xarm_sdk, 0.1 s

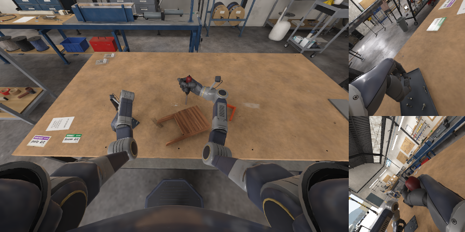R 599 -13 283, -23 97 4, 97 23 5, 0, tips 35 65 102, 20 38 68, 5 37 68, -9 32 64, -22 31 61. L 479 347 31, 5 9 -99, 87 -49 0, 0, tips 18 -40 106, 19 -53 107, 7 -45 62, -10 -43 56, -22 -41 51. Base. Head 0 55. Camera 107 0 698, 57 0 -82, 0 -100 0
right.set_servo_cartesian([599.0, -12.9, 283.4, 53.5, -86.3, -130.2])
right.set_gripper_position(0)
right.move_thumb(35.0, 65.3, 101.9)
right.move_index(20.1, 38.1, 68.2)
right.move_middle(5.1, 36.6, 68.1)
right.move_ring(-9.4, 31.8, 63.9)
right.move_little(-21.6, 30.6, 61.4)
left.set_servo_cartesian([478.8, 347.4, 30.8, -179.8, -5.9, 60.4])
left.set_gripper_position(0)
left.move_thumb(17.7, -40.4, 105.5)
left.move_index(19.0, -53.2, 107.5)
left.move_middle(6.8, -45.1, 62.4)
left.move_ring(-9.9, -42.7, 55.7)
left.move_little(-21.6, -41.4, 51.3)
base.move(0.0, 0.0, 0.0)
head.move(-0.1, 54.9)

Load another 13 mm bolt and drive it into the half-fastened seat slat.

right.set_servo_cartesian([599.0, -12.9, 283.7, 58.1, -86.5, -134.7])
right.move_thumb(33.0, 70.3, 99.5)
right.move_index(21.2, 46.0, 55.3)
right.move_middle(5.4, 42.7, 57.2)
right.move_ring(-9.4, 41.8, 53.9)
right.move_little(-21.5, 39.6, 48.5)
left.set_servo_cartesian([479.0, 347.5, 39.1, -179.8, -6.2, 51.4])
left.move_thumb(18.2, -44.2, 103.5)
left.move_index(20.1, -49.6, 105.5)
left.move_middle(6.8, -44.8, 62.6)
left.move_ring(-10.0, -43.0, 55.3)
left.move_little(-21.2, -41.4, 51.3)
